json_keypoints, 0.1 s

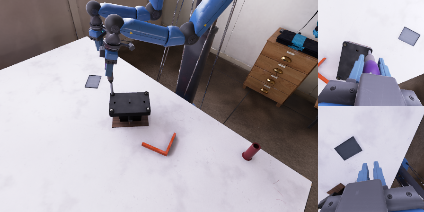R 366 -380 184, 0 0 -100, -93 -36 0, 15. L 520 -108 257, 18 -12 -98, -59 -81 0, 35. Base. Camera 935 494 835, -54 -38 -75, -65 75 9
{"right": {"points": [366.8, -379.7, 303.7, 382.8, -373.2, 183.6, 349.9, -385.9, 183.7]}, "left": {"points": [499.3, -93.4, 374.2, 504.1, -130.4, 256.9, 536.5, -86.1, 257.1]}, "base": [0.0, 0.0, 0.000]}

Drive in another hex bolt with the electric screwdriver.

{"right": {"points": [367.6, -379.9, 303.3, 383.5, -373.4, 183.2, 350.6, -386.1, 183.3]}, "left": {"points": [499.7, -92.2, 369.8, 507.5, -125.7, 252.7, 534.2, -89.1, 252.7]}, "base": [0.0, -0.1, 0.000]}
